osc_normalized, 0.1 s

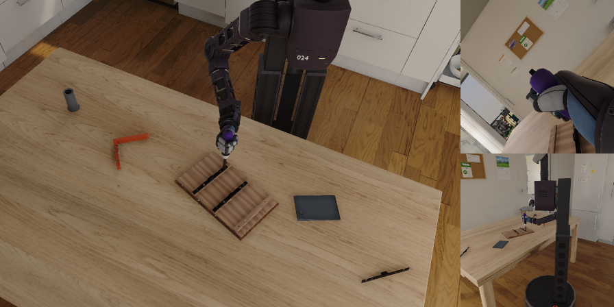R 354 -237 189, 83 54 11, 52 -84 15, 0, tips 30 51 88, 17 30 65, 5 27 62, -7 23 58, -18 24 55. Base. Camera 1171 -318 1208, -62 5 -79, 1 100 6

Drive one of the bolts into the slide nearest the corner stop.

[0.000, 0.000, 0.013, 0.000, 0.000, 0.000, 1.00, 0.000, 0.000, 0.000, 0.000, 0.000, 0.000, 0.000, 0.000, 0.000, 0.000, 0.000, 0.000, 0.000, 0.000, 0.000, 0.000, 0.000, 0.000]
